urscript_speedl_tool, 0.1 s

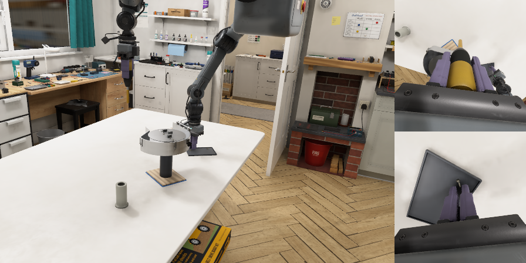R 14 629 1558, 0 100 1, -79 -1 62, 8. L -272 234 1329, 0 100 0, 17 0 99, 36. Base. Camera 652, 2 33 94, 100 -6 0

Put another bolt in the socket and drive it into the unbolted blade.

speedl(in_tool([0.010, 0.002, 0.011, 0.00, -0.01, -0.24]), a=5) # right
rq_move(230) # right
speedl(in_tool([0.000, 0.000, 0.000, 0.00, 0.00, 0.00]), a=5) # left
rq_move(181) # left
set_base([0.000, 0.000, 0.00])
